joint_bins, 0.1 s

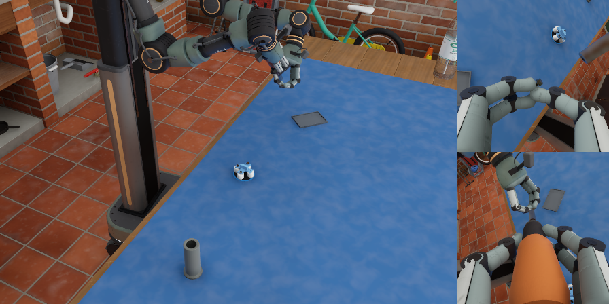R joints 13 1 104 46 -109 49, 475 -84 317, 2 67 -74, 87 -38 -32, 21, tips 0 -19 145, 12 20 146, -12 17 146. L joints 13 -4 77 36 -92 47, 476 52 166, -5 -65 -76, -69 -52 50, 0, tips 0 5 129, 12 -5 130, -12 -4 130. Torso joints 889. Base. Camera 752 -1278 924, -26 75 -61, 94 34 1

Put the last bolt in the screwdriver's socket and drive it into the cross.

128 126 126 126 129 126 13 128 128 128 128 128 128 128 128 128 128 129 127 130 128 130 1 128 128 128 128 128 128 128 128 128 128 128 128 128
